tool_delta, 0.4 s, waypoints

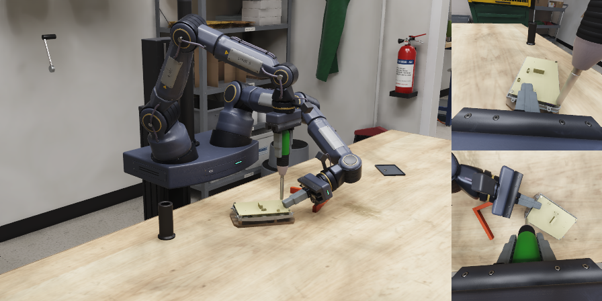R 166 457 1545, 1 100 -1, -69 0 -73, 36. L 176 595 1488, -87 36 -34, -36 0 93, 0. Base. Camera 644, 0 28 96, 100 0 0

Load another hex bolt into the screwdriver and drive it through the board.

R500501504500500500493 L493501503500498499501 B500500500
